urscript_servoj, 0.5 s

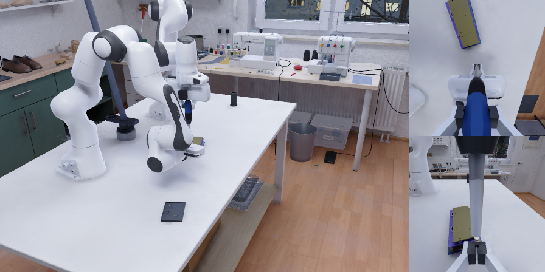R joints 6 28 0 142 95 82 10, 440 -126 861, 0 99 -12, 100 0 0, 2. L joints 40 14 12 108 -3 58 -36, 441 -119 1038, -1 0 -100, 100 1 -1, 28. Camera 1158 -1452 1587, -40 82 -42, 90 42 -2
servoj([0.1051, 0.4825, -0.0024, 2.4868, 1.6528, 1.4308, 0.1710]) # right
rq_move(248) # right
servoj([0.7009, 0.2483, 0.2107, 1.8893, -0.0597, 1.0163, -0.6291]) # left
rq_move(165) # left

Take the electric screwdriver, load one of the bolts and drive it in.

servoj([0.1051, 0.4802, -0.0026, 2.4879, 1.6523, 1.4308, 0.1721]) # right
rq_move(244) # right
servoj([0.6985, 0.2591, 0.2098, 1.9052, -0.0630, 0.9883, -0.6300]) # left
rq_move(255) # left
